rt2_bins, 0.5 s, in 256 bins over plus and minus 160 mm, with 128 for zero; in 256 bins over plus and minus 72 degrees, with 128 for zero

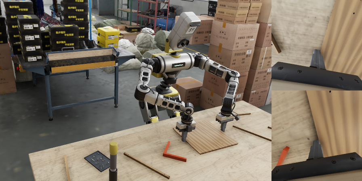R 474 -190 14, 0 -2 -100, 9 100 -2, 0. L 498 119 13, 0 2 -100, -8 -100 -2, 0. Base. Camera 1479 -1127 897, -80 46 -39, 48 88 5

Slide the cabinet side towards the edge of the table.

0 80 131 128 128 128 135 255 65 133 126 128 128 136 255 128 128 128
